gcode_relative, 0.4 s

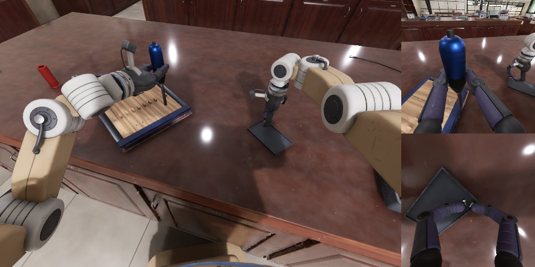R 559 -336 17, 0 0 -100, 93 -37 0, 12, tips 0 -15 130, 0 14 130. L 585 19 264, 76 -61 -23, -61 -79 6, 13, tips 0 -9 150, 0 -39 157. Base. Head -8 50. Camera 105 -12 538, 63 -9 -77, -14 -99 0

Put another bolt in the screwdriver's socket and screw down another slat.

T1 G91 G1 X-4.9 Y4.7 Z-7.5 A0.4 B0.1 C11.8 S12.4
T2 G91 G1 X0.0 Y0.0 Z0.0 A0.0 B0.0 C0.0 S0.3
